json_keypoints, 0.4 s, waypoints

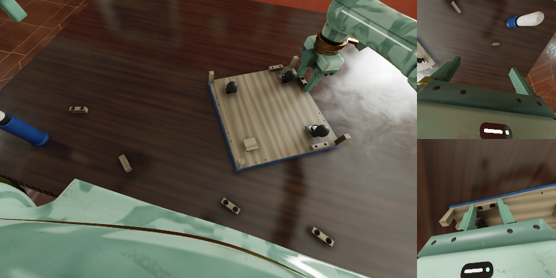R 671 -152 784, 0 0 -100, -86 -51 0, 46. L 374 438 1066, 0 0 -100, 0 100 0, 110. Base. Camera 183 18 1222, 42 13 -90, 29 -96 0
{"right": {"points": [671.8, -152.2, 903.8, 699.5, -135.5, 783.6, 643.0, -169.1, 783.9]}, "left": {"points": [374.4, 438.1, 1185.6, 374.3, 502.9, 1065.5, 374.2, 372.9, 1065.7]}, "base": [0.0, 0.0, 0.000]}

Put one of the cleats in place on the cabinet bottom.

{"right": {"points": [671.9, -151.5, 904.1, 705.7, -130.7, 783.9, 636.6, -172.5, 784.4]}, "left": {"points": [374.7, 437.9, 1185.3, 374.6, 502.7, 1065.2, 374.5, 372.7, 1065.4]}, "base": [0.0, 0.5, 0.000]}
